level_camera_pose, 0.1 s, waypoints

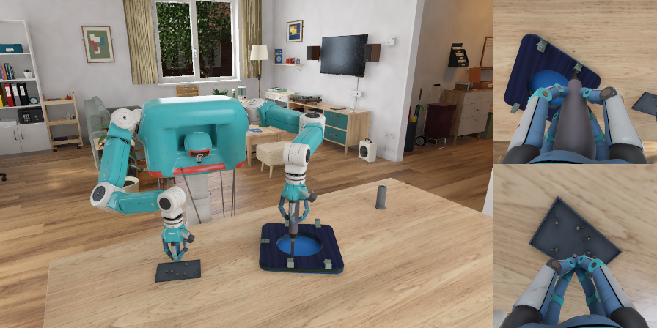R -244 654 973, 0 100 0, -100 0 -3, 0, tips 0 -4 123, 5 0 123, 0 6 124, -6 0 124. L 143 511 971, -1 100 1, -30 1 -95, 22, tips 0 17 122, 18 0 122, 0 -18 122, -17 0 122. Base. Camera 703, -1 32 95, 100 2 0
R439663493500600500400500497000t500500500i500500500m500500500r500500500 L536628493499600501470501405022t500500500i500500500m500500500r500500500 B500500500

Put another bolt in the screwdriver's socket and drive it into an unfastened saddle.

R439664493499600500400499497000t500522484i469500474m500468474r532500473 L536628493499600501470501404008t499470477i459497461m498543458r543497457
